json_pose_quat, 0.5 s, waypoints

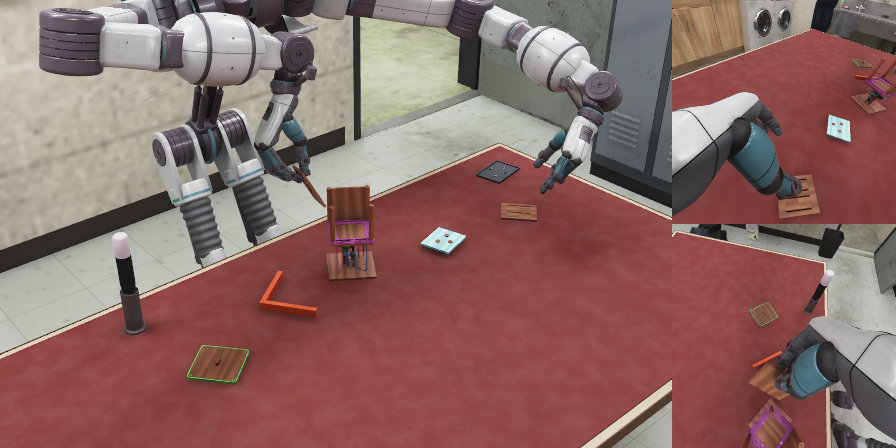R 547 -156 311, 34 32 -88, -21 -89 -40, 0, tips 22 48 153, 34 68 154, 10 68 154. L 699 484 144, -48 -36 -80, -75 64 16, 55, tips 21 -6 153, 21 -110 155, 8 -54 93. Base. Camera 1909 -1137 1180, -67 53 -51, 63 78 -2
{"right": {"position": [0.547, -0.156, 0.311], "rotation": [0.188, -0.960, 0.140, -0.152], "gripper": 0.000, "thumb": [0.022, 0.048, 0.153], "index": [0.034, 0.068, 0.154], "middle": [0.010, 0.068, 0.154]}, "left": {"position": [0.699, 0.484, 0.144], "rotation": [0.308, 0.418, -0.852, 0.060], "gripper": 0.055, "thumb": [0.021, -0.006, 0.153], "index": [0.021, -0.110, 0.155], "middle": [0.008, -0.054, 0.093]}, "base": [0.000, 0.000, 0.000]}

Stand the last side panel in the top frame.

{"right": {"position": [0.480, -0.099, 0.214], "rotation": [0.182, -0.938, 0.290, -0.064], "thumb": [0.024, 0.072, 0.144], "index": [0.032, 0.057, 0.150], "middle": [0.007, 0.055, 0.147]}, "left": {"position": [0.681, 0.530, 0.081], "rotation": [0.244, 0.338, -0.905, 0.086], "gripper": 0.056}}
